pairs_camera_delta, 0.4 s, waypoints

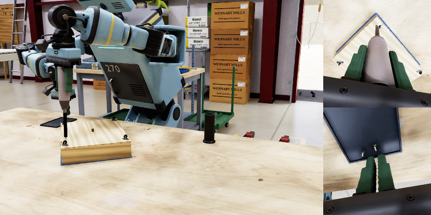R -461 24 1578, 8 92 38, -92 -8 39, 6. L -298 -62 997, -4 97 25, -78 -18 59, 33. Base. Camera 1168, -1 -97 -22

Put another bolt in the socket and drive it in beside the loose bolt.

R: position x=+0 y=+0 z=+0 grip=+2 | L: position x=+3 y=+10 z=+5 grip=-33 | base forward=+0 left=+0 turn_left=+0.0
